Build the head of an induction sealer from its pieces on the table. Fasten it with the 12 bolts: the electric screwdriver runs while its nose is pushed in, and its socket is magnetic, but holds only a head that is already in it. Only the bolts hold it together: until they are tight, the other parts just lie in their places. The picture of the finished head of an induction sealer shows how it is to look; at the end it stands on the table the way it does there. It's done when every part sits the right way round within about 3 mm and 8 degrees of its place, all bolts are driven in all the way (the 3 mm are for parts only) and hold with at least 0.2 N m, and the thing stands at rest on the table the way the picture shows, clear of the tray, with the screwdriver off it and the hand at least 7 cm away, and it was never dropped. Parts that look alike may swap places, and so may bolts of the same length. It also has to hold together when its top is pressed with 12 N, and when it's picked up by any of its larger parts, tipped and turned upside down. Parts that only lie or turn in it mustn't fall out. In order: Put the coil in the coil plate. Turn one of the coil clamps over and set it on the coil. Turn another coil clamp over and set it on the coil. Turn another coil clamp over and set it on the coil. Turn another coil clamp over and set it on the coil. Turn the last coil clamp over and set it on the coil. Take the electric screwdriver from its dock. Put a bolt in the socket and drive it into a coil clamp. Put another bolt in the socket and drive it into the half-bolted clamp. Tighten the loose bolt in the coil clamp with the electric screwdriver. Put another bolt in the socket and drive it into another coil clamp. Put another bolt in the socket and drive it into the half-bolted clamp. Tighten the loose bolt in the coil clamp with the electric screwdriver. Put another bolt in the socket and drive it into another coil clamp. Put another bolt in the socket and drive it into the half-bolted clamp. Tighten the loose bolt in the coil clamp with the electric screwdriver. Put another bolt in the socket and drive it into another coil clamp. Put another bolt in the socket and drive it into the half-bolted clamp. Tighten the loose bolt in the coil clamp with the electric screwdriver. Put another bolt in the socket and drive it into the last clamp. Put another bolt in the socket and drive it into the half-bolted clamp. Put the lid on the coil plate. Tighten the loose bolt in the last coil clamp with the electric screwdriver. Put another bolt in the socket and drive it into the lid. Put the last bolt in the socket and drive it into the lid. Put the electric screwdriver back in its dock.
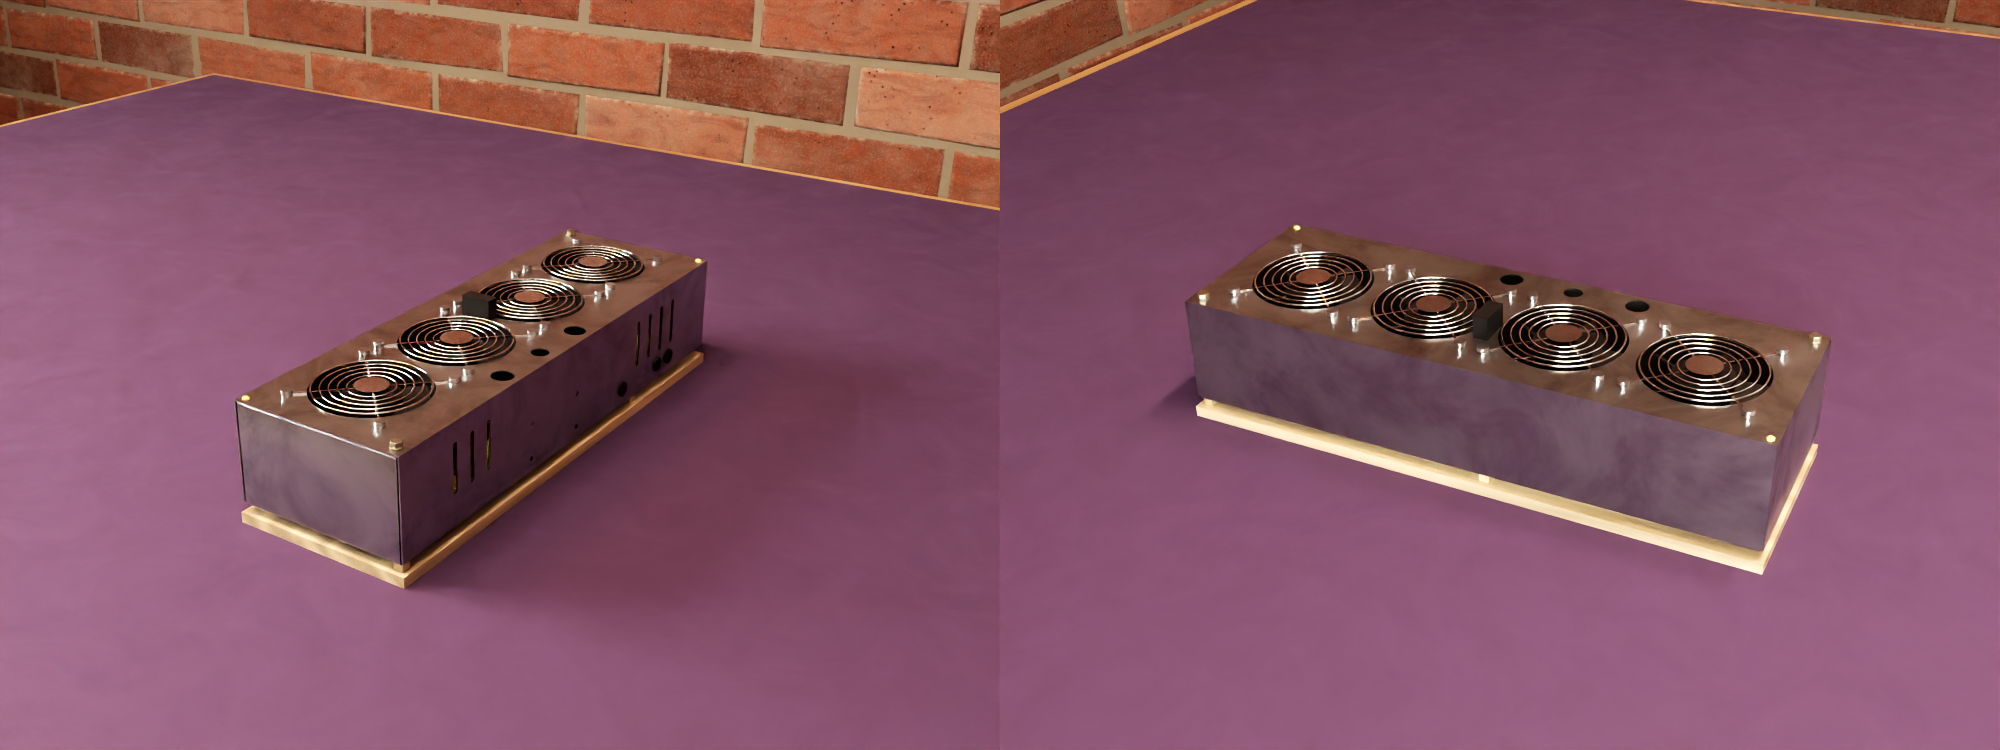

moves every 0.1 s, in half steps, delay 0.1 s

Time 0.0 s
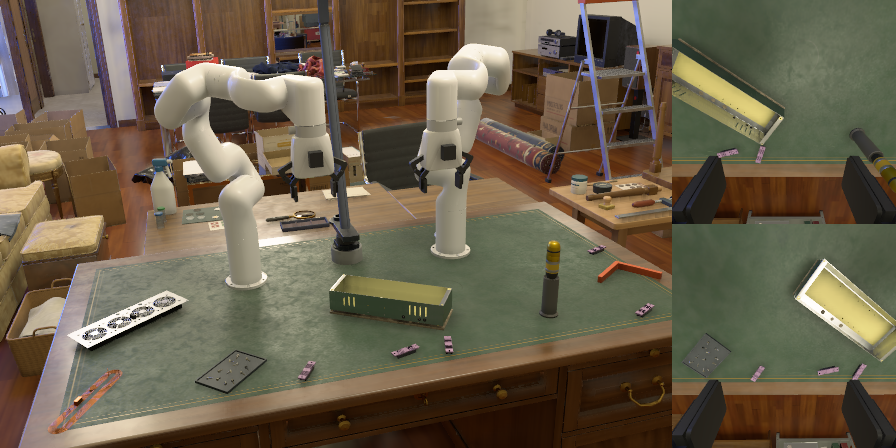C521 R480632632500600500597500523089e396580696 L562637654500600500597500523089e602581752

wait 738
R494502497500502500460
R483508491500508500460
R466516480500516500460
R450526468500522500460
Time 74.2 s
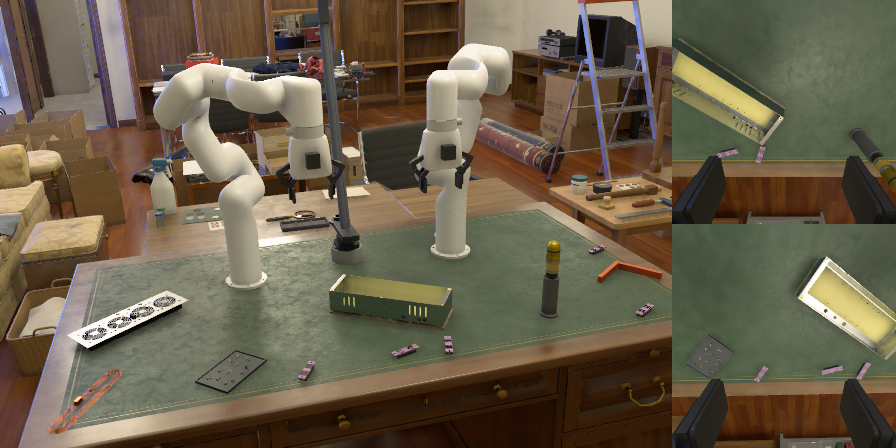C521 R477633630500600500598500518078e395580697 L562637654500600500597500523089e602581752

R434532457500530500460
R425536453500534500460
R419538449500536500500
R416538449500536500500
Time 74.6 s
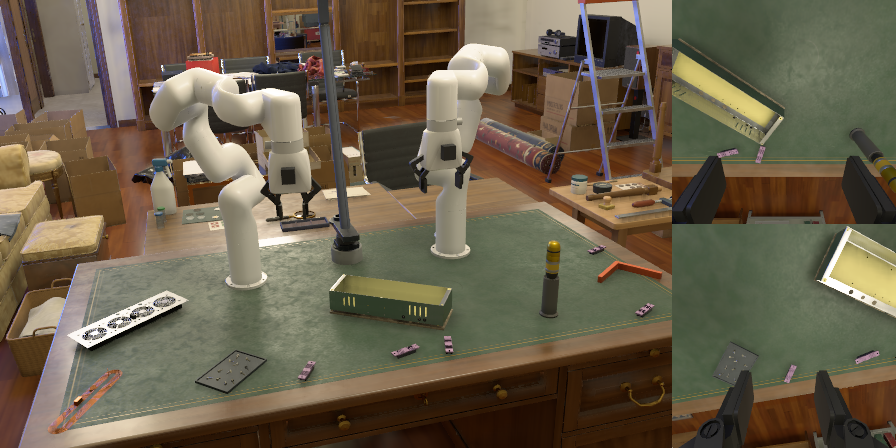C521 R462640621500600501600500495041e392582701 L562637654500600500597500523089e602581752

R413540448500538500500
R417538450498538501500
R417540450498538501500
R416542449498538501500
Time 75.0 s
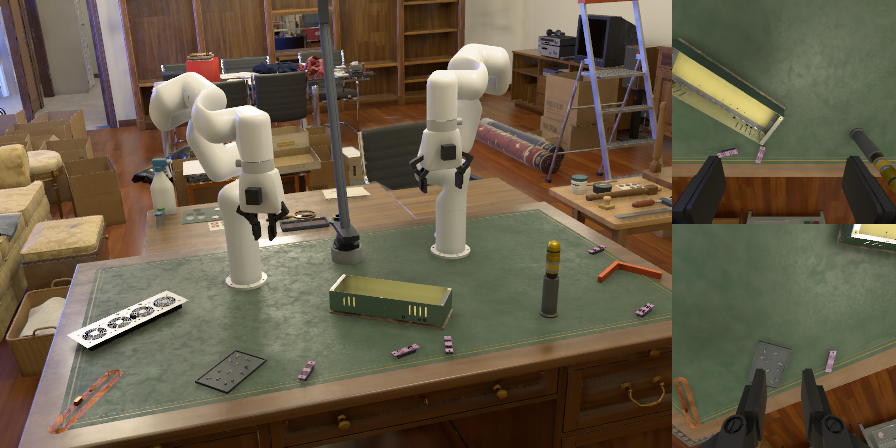C521 R445648610500600500595500469029e393582703 L562637654500600500597500523089e602581752

R416544449500538500500
R418542448499538498500
R418540448497538499500
R419540449498538501500
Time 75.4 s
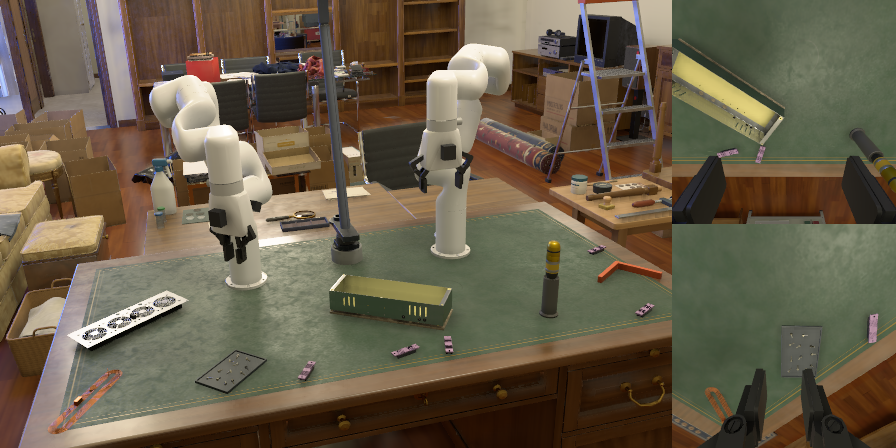C521 R428657599501600500583500444029e398579701 L562637654500600500597500523089e602581752

R420540451498536501500e531488466
R417542450500536500500
R416542449500536500500
R416540449498536501500
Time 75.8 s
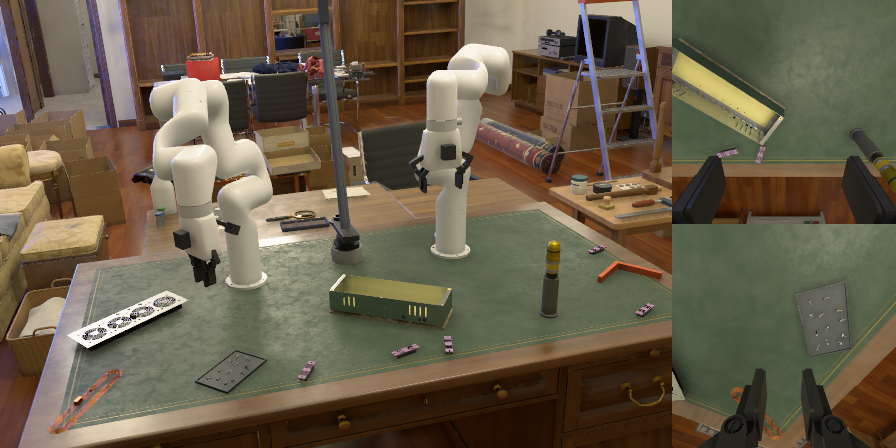C521 R411666589501600501566500425029e407577692 L562637654500600500597500523089e602581752

R414540450498538501500
R421536450498536501500
R426536450498534501500
R423534449498534501500
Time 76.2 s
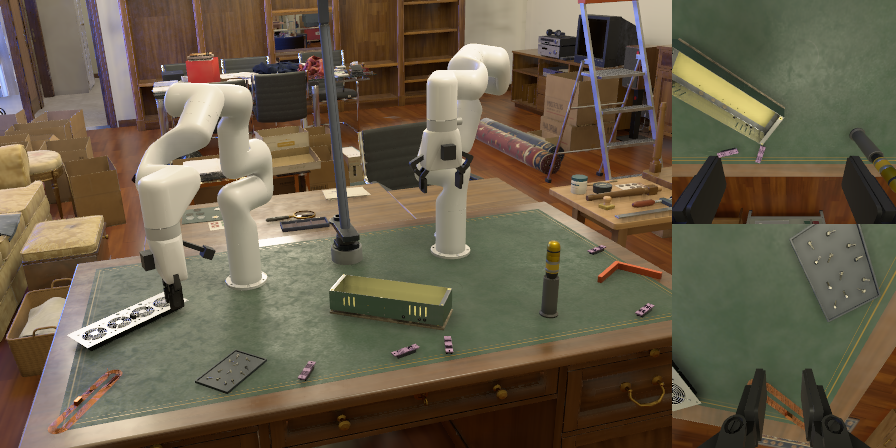C521 R395673579500600501544500410029e427578675 L562637654500600500597500523089e602581752

R419538449498534501500
R423538449497534499500
R420540451497536499500
R421540450498536501500e492558413
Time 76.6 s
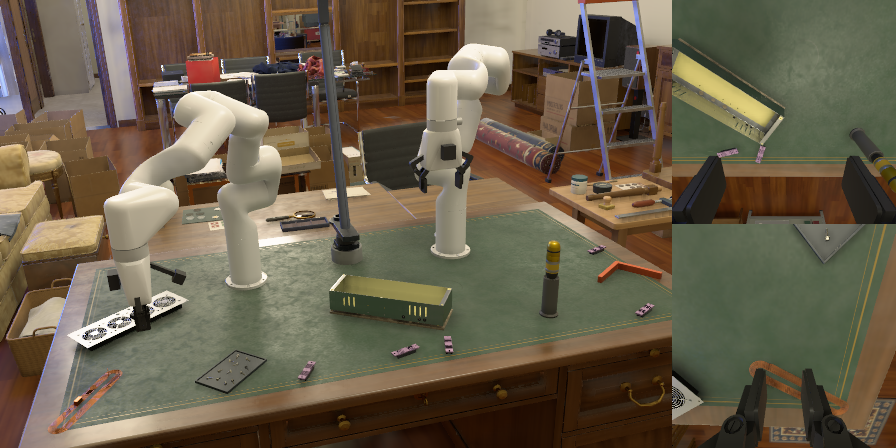C521 R378681569500600500521500402029e433588655 L562637654500600500597500523089e602581752

R420544451500538500500
R420544451499538498500
R416542453497538499500
R421542450498536501500e454570439
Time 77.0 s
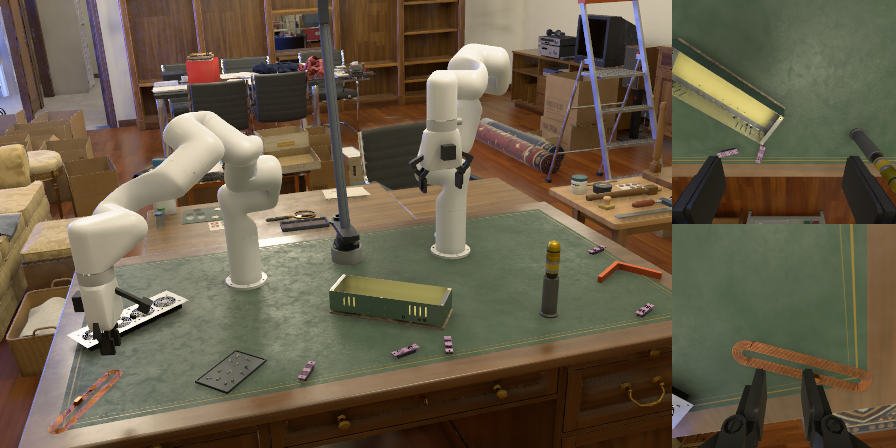C521 R361690559500600500494501400029e427602638 L562637654500600500597500523089e602581752

R431538454498532501500
R440534463498528501500
R453528474497520499500
R476526481497510499500
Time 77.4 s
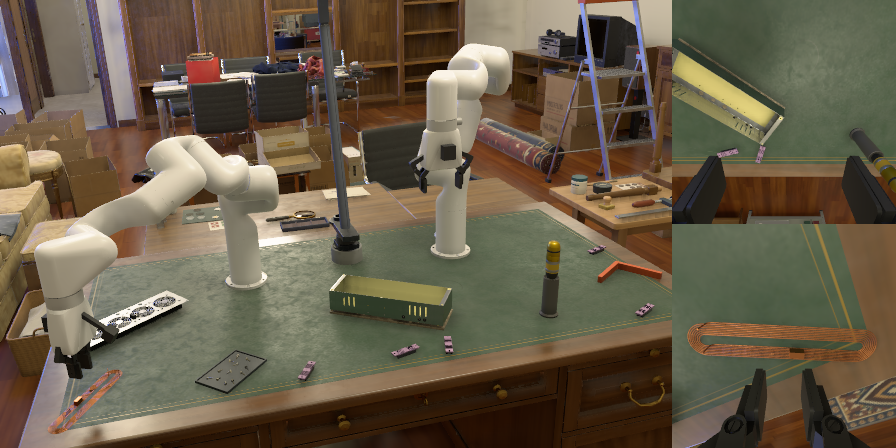C521 R349697551500600500474500403029e417614630 L562637654500600500597500523089e602581752

R488518491498506501500
R496510497
hold
hold
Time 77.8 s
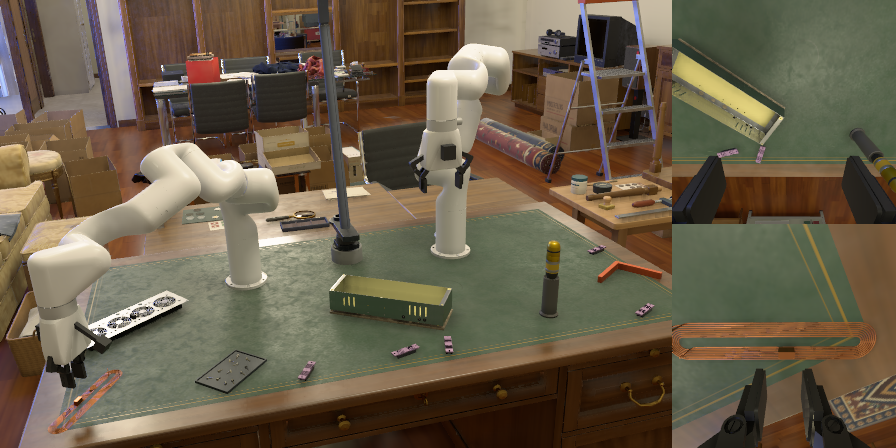C521 R347700550500600500472500404029e416616629 L562637654500600500597500523089e602581752

hold
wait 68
R500504500
R499516498
R498532497
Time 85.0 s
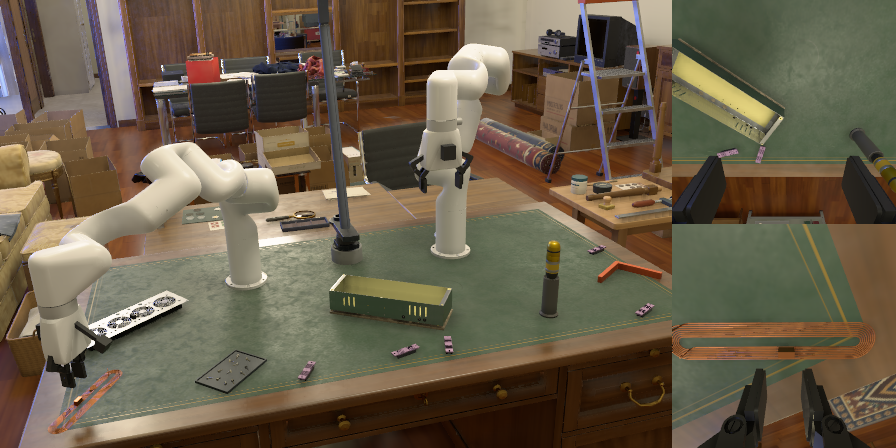C521 R347700550500600499472499404029e416616629 L562637654500600500597500523089e602581752

R498550497
R498554497
R500548500e500524488
R500530500
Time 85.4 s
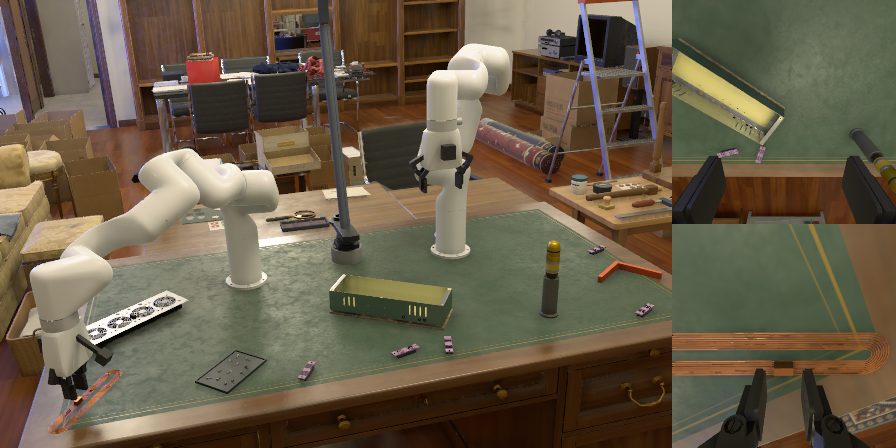C521 R347710549500600500472500404029e415621626 L562637654500600500597500523089e602581752

R503514498
hold
hold
R499498498
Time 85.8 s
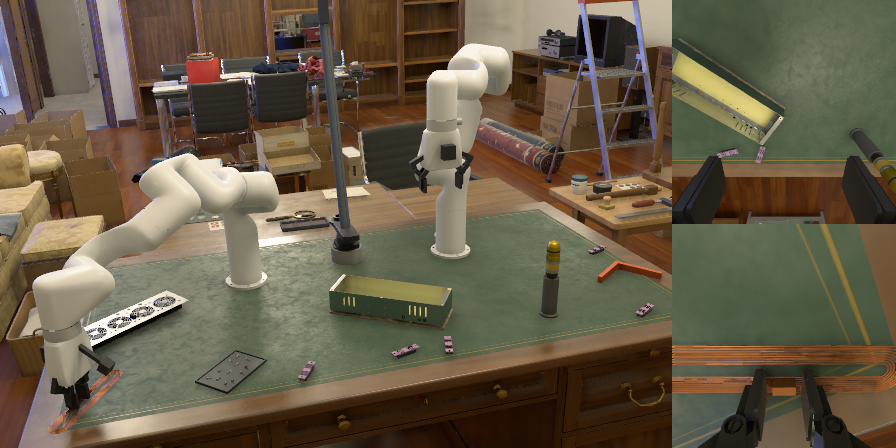C521 R347713549500600500472500404029e415622626 L562637654500600500597500523089e602581752

R499500498500500500471
hold
hold
hold
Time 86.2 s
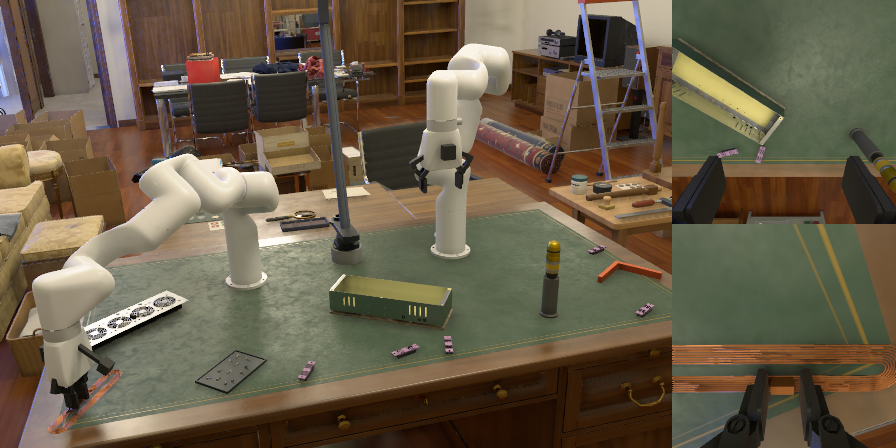C521 R347713549500600500472500404018e415622626 L562637654500600500597500523089e602581752

hold
hold
hold
hold
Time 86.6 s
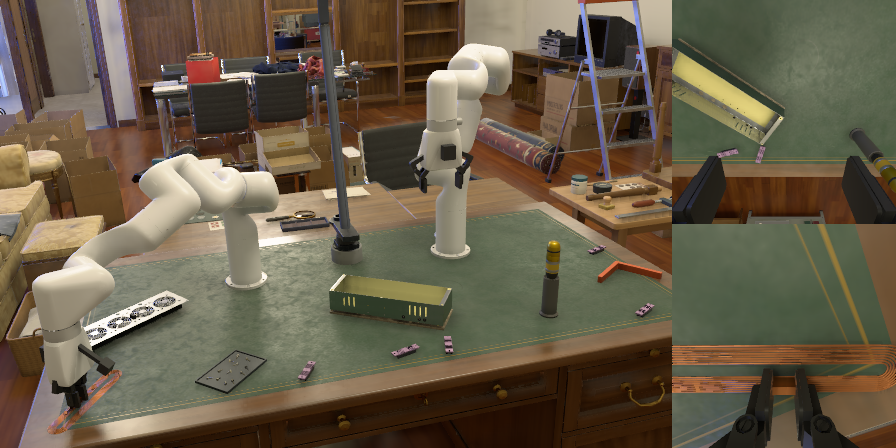C521 R347713549500600500472500404017e415622626 L562637654500600500597500523089e602581752

hold
hold
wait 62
Re482484508
R499500503e464470518
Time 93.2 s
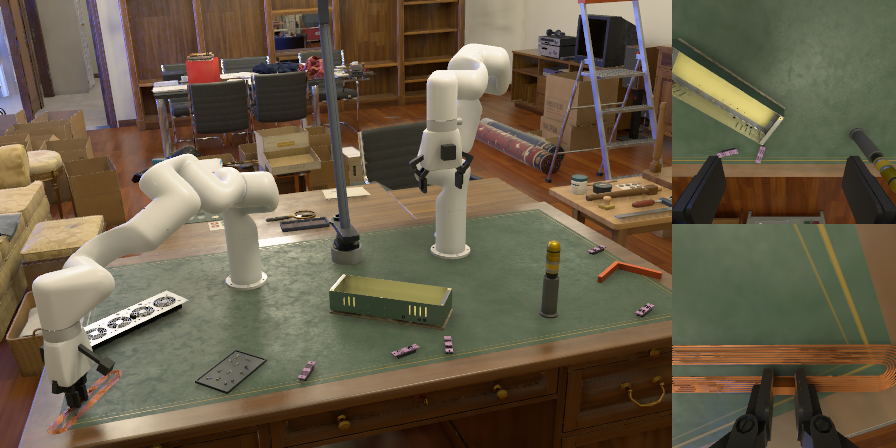C521 R347713549500600500472500404017e414621627 L562637654500600500597500523089e602581752

R499500503e454466524
Re454472524
Re452476525
Re448480527
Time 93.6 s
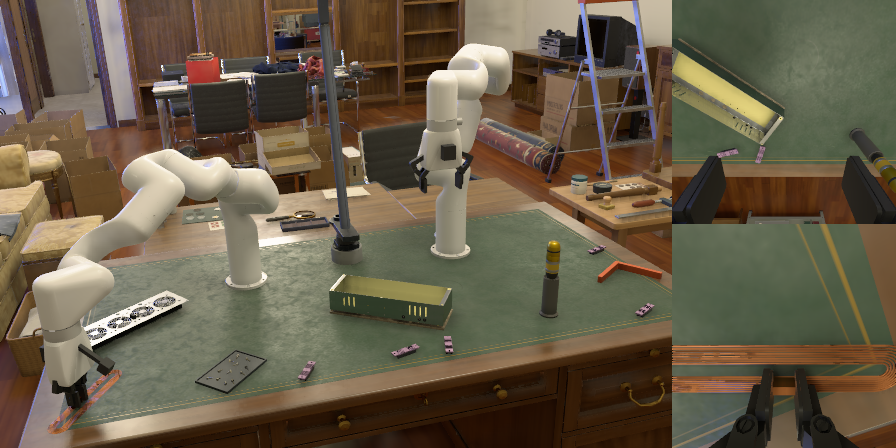C521 R347713549500600500472500404017e405615631 L562637654500600500597500523089e602581752

R500500500499500498500e448486527
Re452490525
hold
hold
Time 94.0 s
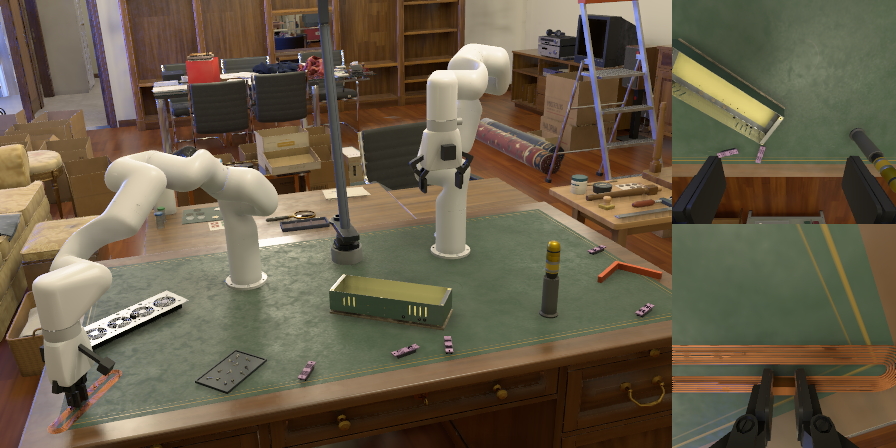C521 R347713549500600500472500404017e396613636 L562637654500600500597500523089e602581752

R501500497
hold
hold
hold
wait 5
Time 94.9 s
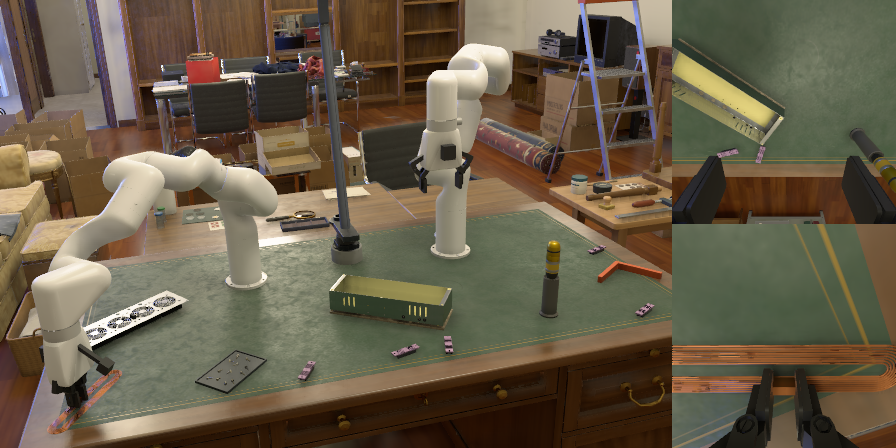C521 R347713549500600500472500404017e396613636 L562637654500600500597500523089e602581752

R501494502 L504502503500496500460
R501478502 L513506507500484500460
R505456504500502500500 L528512514500468500460
R515432510500504500500 L547520522500450500460
R535424522500510500500 L564528528500434500460
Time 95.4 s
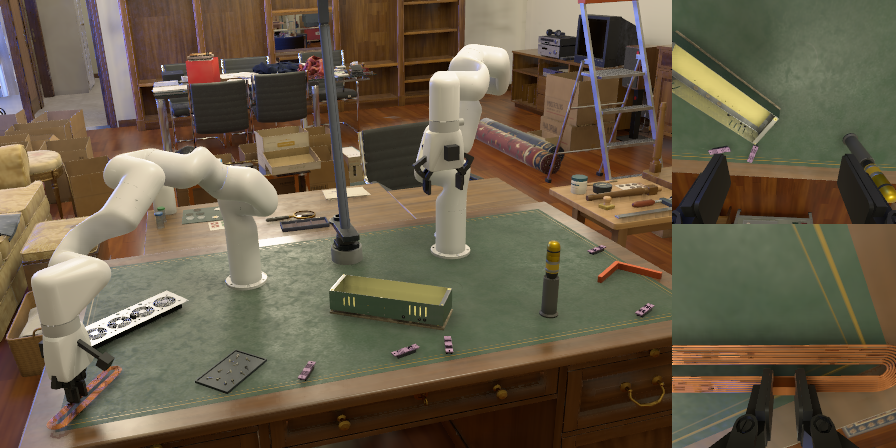C521 R347707550500600500471500404017e398608638 L566639656500600500593500537074e602582757

R559424531500516500500 L571534533500424500460
R579440543502522499500 L576534537500418500466
R592460549502524499500 L577534539500416500500
R597476553502526499500 L580534540500416500500
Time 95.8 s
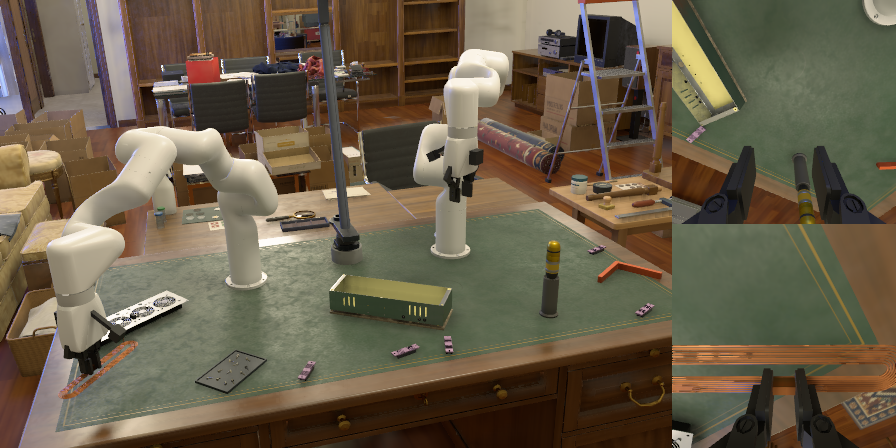C521 R360693557500600499459499409017e407594648 L580646663499600500560500580038e600587769

R602490550501526502500 L577534539500416500500
R602494550501526502500 L576532537500416500500
R605496551500526500500 L576534537502416499500
R599498554502528499500 L578534536501416497500
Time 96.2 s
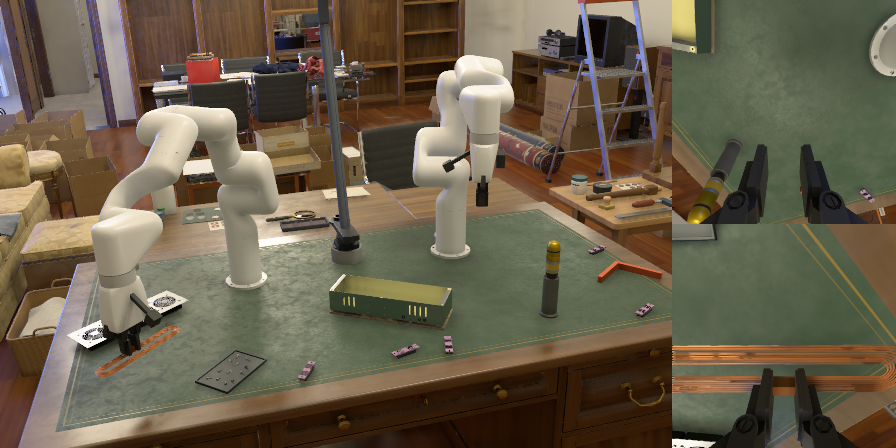C521 R380691567500600499443499418017e415584660 L596653671499600500504500600026e591591778

R600502551502528499500 L579534538499414498500
R604502550500526500500 L577534539499416498500
R606500550500526500500 L576534537500416500500
R607496552500528500500 L578536536500416500500
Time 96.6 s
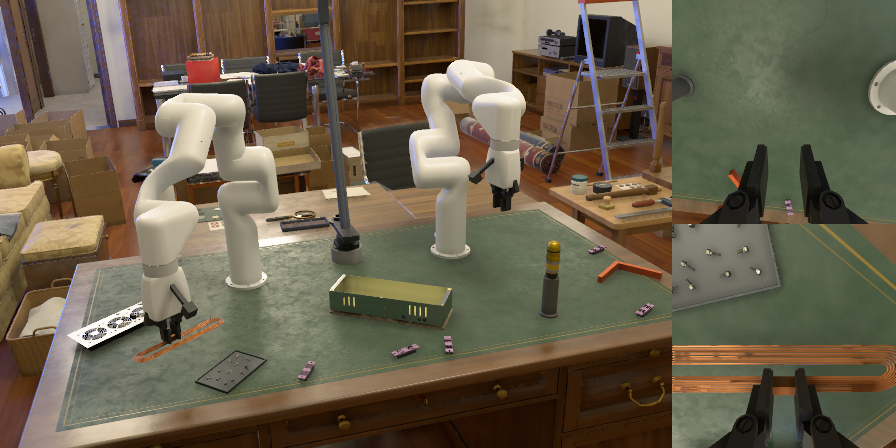C521 R401691578500600499428499430017e420579671 L612659678500600500447500585026e580593780

R606496553500528500500 L580536535500416500500
R598498552500526500500 L578536536502418499500
R601498553501526497500 L577536539501416497500
R599500554502526499500 L577534539499416498500
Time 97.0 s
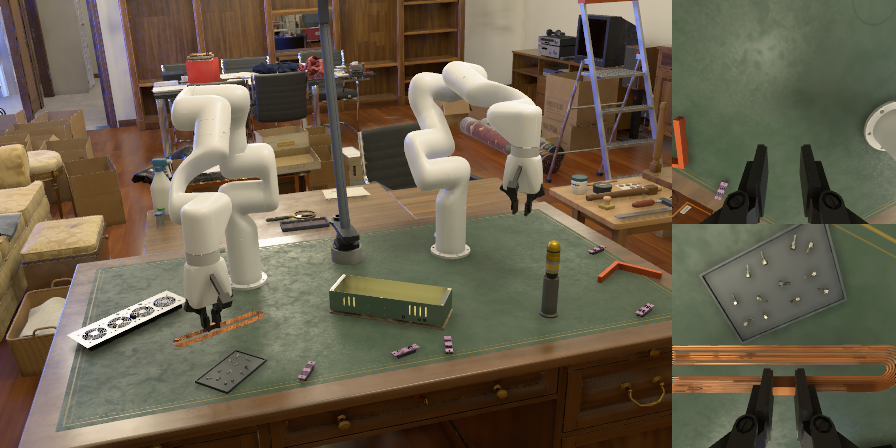C521 R422690589499600499416499446017e422576682 L628667686499600500408499540026e571589774

R599500554500528500500 L576532537499416498500
R604500554500526500500 L580532535499414498500
R596500549500526500500 L577532530501418497500
R602500550501528497500 L580534533501416497500
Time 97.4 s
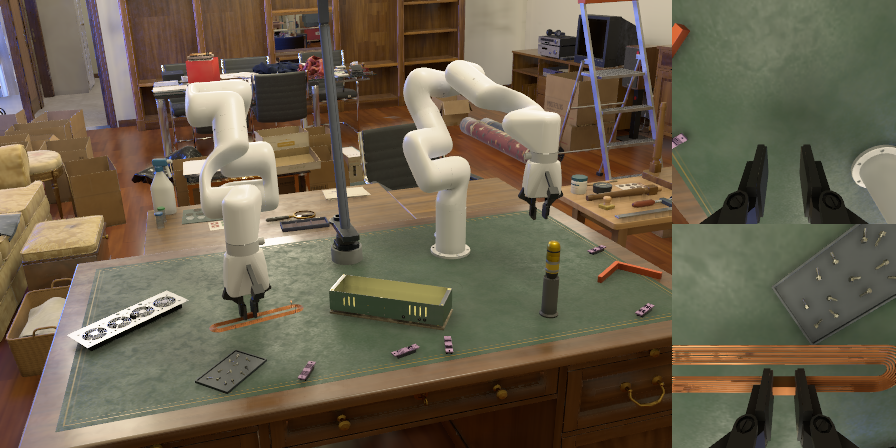C521 R442690600499600499407499463017e423575690 L643674694500600499402499481026e569583763

R599500550500528500500 L579534534501416497500
R597498551500526500500 L578532536499418498500
R603496552500526500500 L581534537499416498500
R602496550499528498500 L578536536499416498500
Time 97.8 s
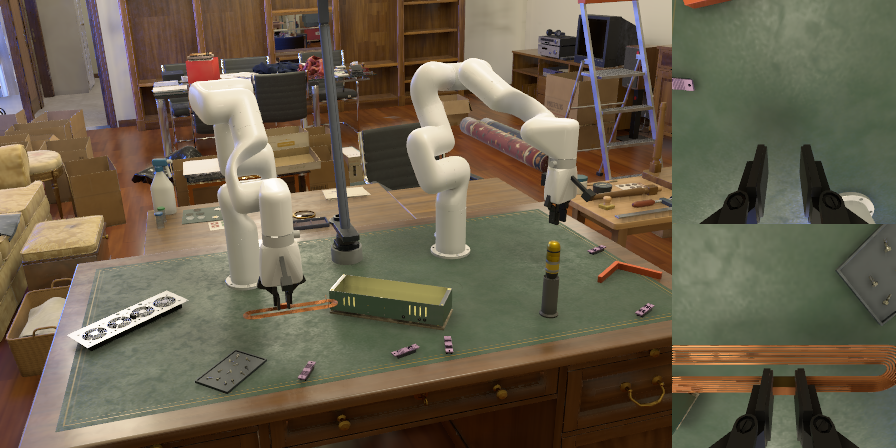C521 R463690611499600499402499481017e425575694 L659681701500600500430500429026e576577749

R599498550499528498500 L576536537500416500500
R599498550500526500500 L577534539502418499500
R602500550500526500500 L579534538501418497500
R604500550499526498500 L578536536501418497500
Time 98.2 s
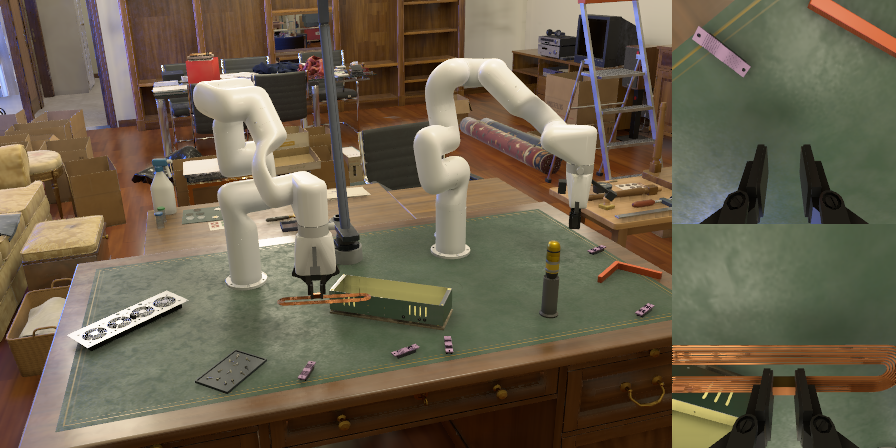C521 R483690621499600498400499501017e427576693 L675688709500600500482500402026e589576736

R605502551501528497500 L579536538499416498500
R601502549500528500500 L571532531499424498500
R600504551500526500500 L560536528499436498500
R595508550499524498500 L542538518500454500500
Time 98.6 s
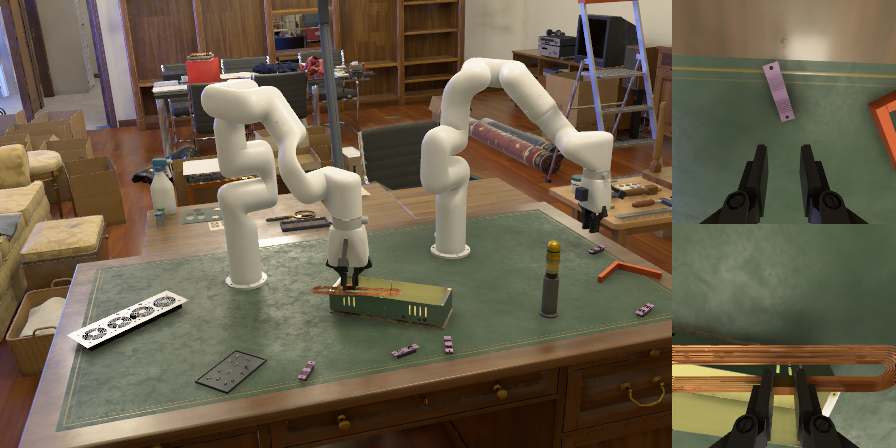C521 R504690632499600499402499520017e433577686 L690695717500600500538500407026e603579725

R592514549499524498500 L524536514502474499500
R576528542500522500500 L509522504501490497500
R550542527500514500500 L502512499
R520550512
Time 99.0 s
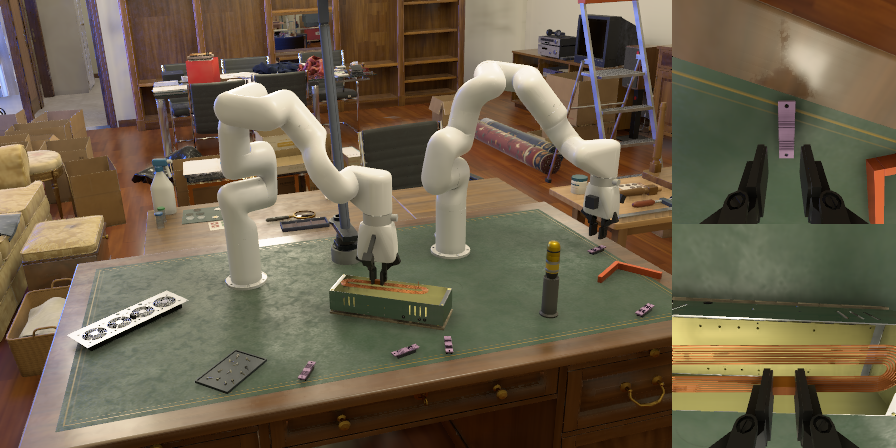C521 R522695641498600499407499536017e441580678 L694701719500600500553500416026e608581721

R506544503501502497500 L499500498
R501528502
R500512500
hold
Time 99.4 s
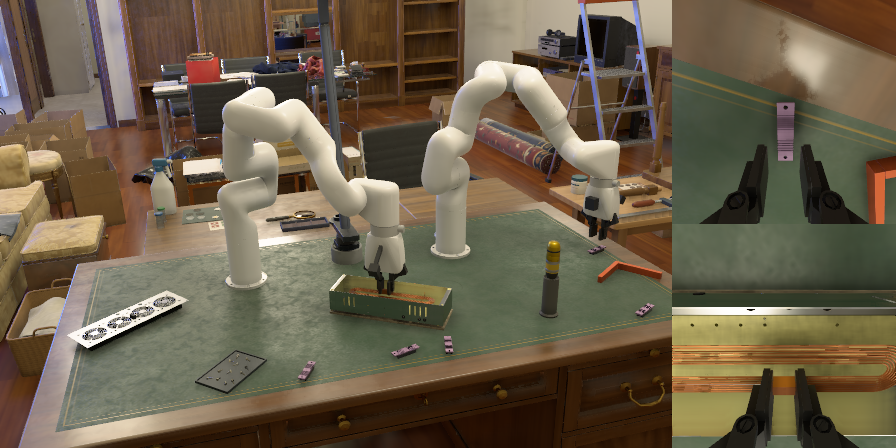C521 R523702642499600499407500537017e444581675 L695701719501600500553500415026e608581721

L500500500
hold
hold
hold
hold
hold
hold
R500500500
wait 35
R500502500
R501512502
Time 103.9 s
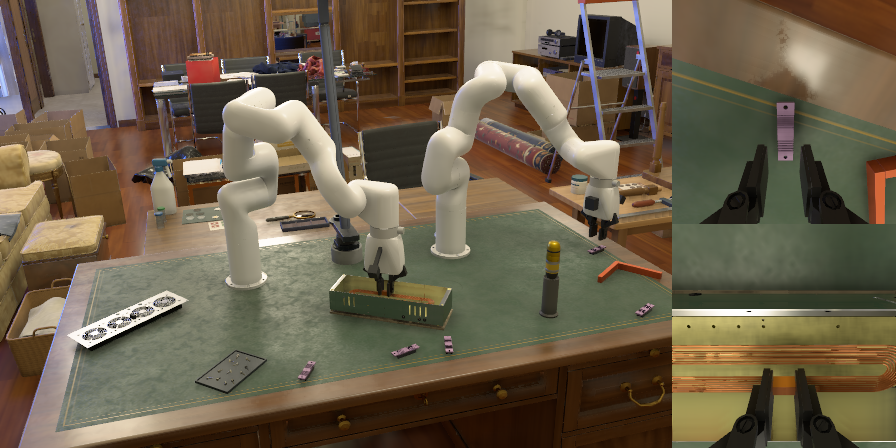C521 R523702642499600499407500537017e443581675 L695701719501600500553500415026e608581721

R502522503
R502528503502500499500
R501524502
R498520501
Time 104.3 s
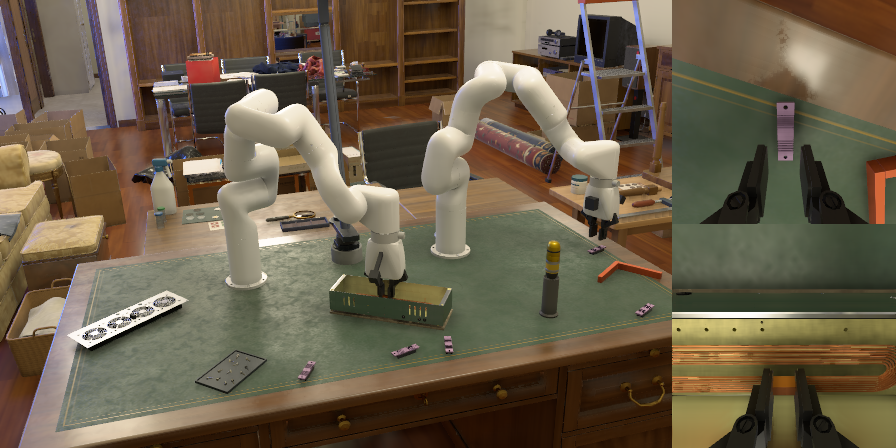C521 R524707643499600500407500537017e446583672 L695701719501600500553500415026e608581721

R499514503
hold
R500502500500500500515
R500502500500500500508
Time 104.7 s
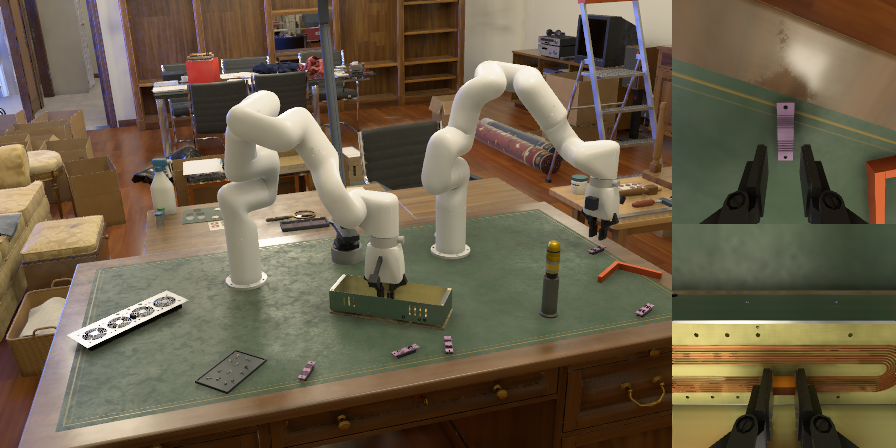C521 R524709643500600500407500537017e446584671 L695701719501600500553500415026e608581721

hold
hold
hold
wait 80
L499508498
